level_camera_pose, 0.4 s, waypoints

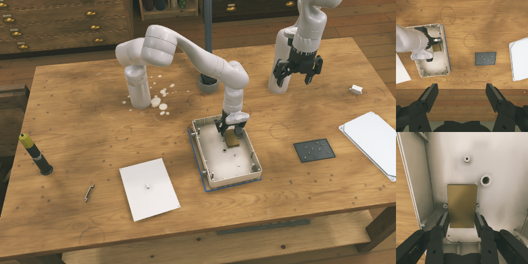R 131 1083 844, 1 100 -1, -97 0 -24, 48. L 312 748 789, 0 100 0, 99 0 14, 85. Camera 1131, 0 79 61, 100 0 0
R533771461501600499403500476048 L578687447500600500599500514085

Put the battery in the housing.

R533772461501600499403500475063
